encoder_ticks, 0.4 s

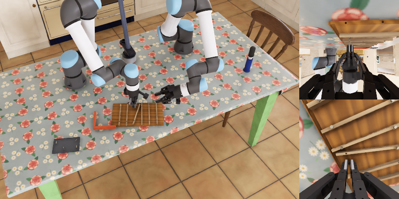R joints 18 13 126 139 90 153, 453 -153 799, 1 0 -100, 70 -71 1, 6. L joints 10 32 105 104 26 54, 512 -17 853, -39 -84 -37, 90 -43 1, 48. Camera 1603 -565 2151, -62 28 -73, 42 91 -1
2252,2201,3478,3631,3074,3791,6,2165,2416,3238,3237,2349,2667,48

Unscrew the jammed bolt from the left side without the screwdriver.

2251,2201,3479,3632,3073,3586,0,2165,2416,3238,3235,2349,2666,48
